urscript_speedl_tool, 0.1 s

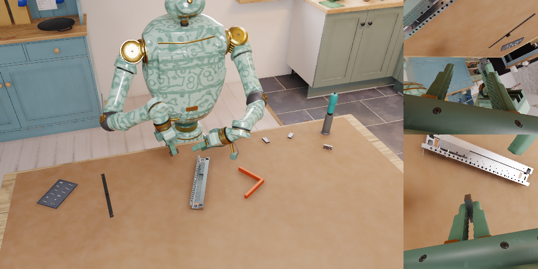R -132 944 1162, 25 97 -5, 42 -15 -90, 9. L -23 925 1154, -78 59 21, -56 -50 -66, 54. Base. Camera 1108, -1 60 80, 100 1 0

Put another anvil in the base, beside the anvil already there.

speedl(in_tool([0.052, 0.047, -0.033, -0.14, 0.09, -1.16]), a=5) # right
rq_move(242) # right
speedl(in_tool([-0.022, 0.047, -0.038, -0.23, -0.45, -1.14]), a=5) # left
rq_move(131) # left
set_base([0.000, 0.000, 0.00])
